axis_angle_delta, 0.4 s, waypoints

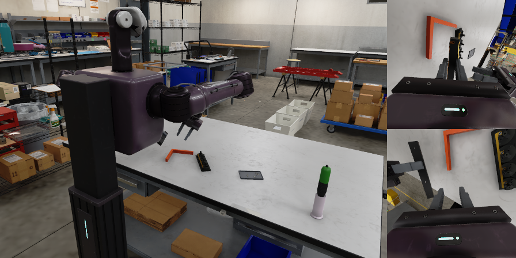R 465 27 170, -20 42 -89, 35 -82 -46, 36. L 469 159 135, 33 -70 -64, 33 -55 77, 17. Base. Camera -654 -758 719, 79 51 -35, 55 -84 2

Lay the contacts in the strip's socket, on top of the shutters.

right position: -1.5 2.0 -1.1; rotation: 0.83 0.14 0.54 3.2
left position: -0.9 -6.7 0.1; rotation: -0.74 -0.65 -0.19 9.3; gripper: 0.8
base: 0.0 0.0 0.0
